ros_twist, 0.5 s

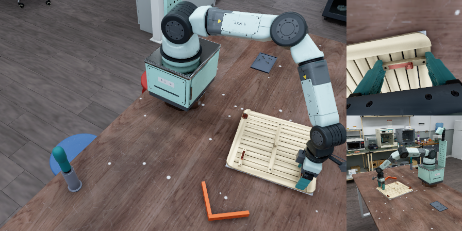R 575 -150 29, -1 0 -100, 18 -98 0, 78. Camera 485 -837 903, -37 57 -73, 84 54 0

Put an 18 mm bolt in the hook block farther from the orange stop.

twist: {linear: {x: 0.000, y: 0.000, z: 0.000}, angular: {x: 0.00, y: 0.00, z: 0.00}}
gripper: {position: 0.089}
